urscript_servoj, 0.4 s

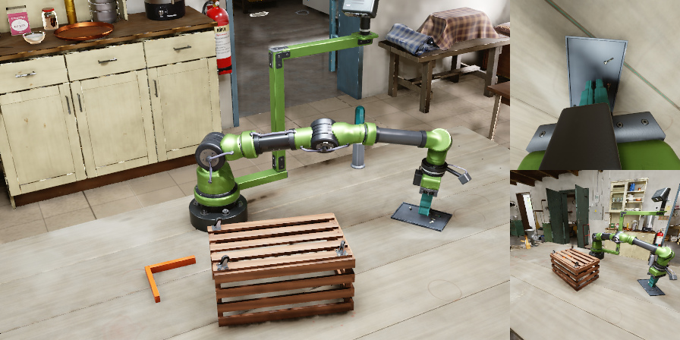R joints -52 75 35 30 -64 103 169, 284 516 26, -7 -8 -99, -73 68 0, 6. Camera 1514 -548 981, -81 36 -46, 42 90 -4
servoj([-0.9106, 1.3071, 0.6032, 0.5275, -1.1138, 1.8025, 2.9548])
rq_move(238)

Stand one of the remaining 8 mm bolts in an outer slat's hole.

servoj([-0.7451, 1.1558, 0.7084, 0.8190, -1.1578, 1.7267, 2.9021])
rq_move(255)
